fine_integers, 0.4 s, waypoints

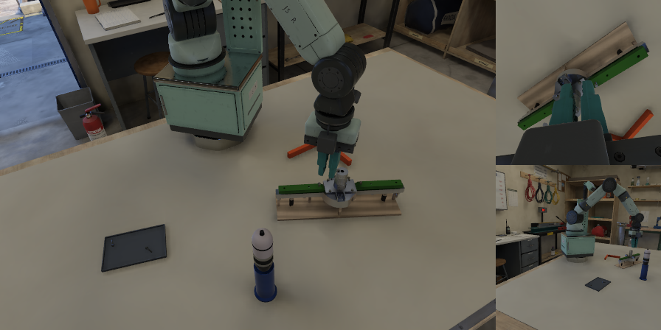R 274 386 176, 2 1 -100, -11 -99 -1, 11. Camera 799 422 670, -68 -28 -68, -32 94 -7
27401,38622,17641,-31229,1739,-228,1109

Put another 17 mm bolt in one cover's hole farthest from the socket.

34863,30181,17673,-29195,8006,3835,1109
